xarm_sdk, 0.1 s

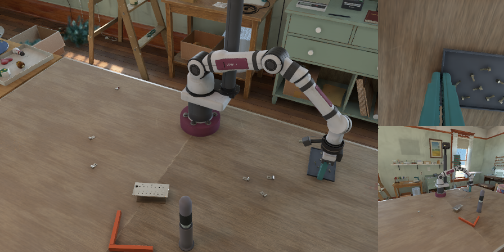R 79 516 776, 1 1 -100, -99 -13 -1, 3. Camera 989 457 1718, -66 -34 -67, -45 89 -1
arm.set_servo_cartesian([78.8, 516.3, 775.6, -179.6, 0.4, -82.8])
arm.set_gripper_position(30)

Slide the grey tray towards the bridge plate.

arm.set_servo_cartesian([78.3, 515.1, 774.6, -179.4, 0.0, -81.8])
arm.set_gripper_position(179)
